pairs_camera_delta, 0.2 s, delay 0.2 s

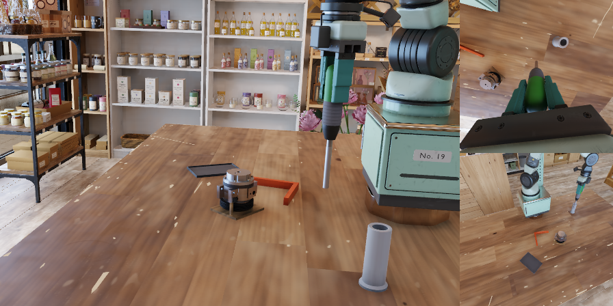R 181 -103 856, -3 96 26, 29 26 -92, 33. Camera 430, 3 -97 -26

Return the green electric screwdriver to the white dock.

position x=+59 y=+24 z=-74 rotation rx=-0.4 ry=-0.1 rz=+0.3 grip=-10
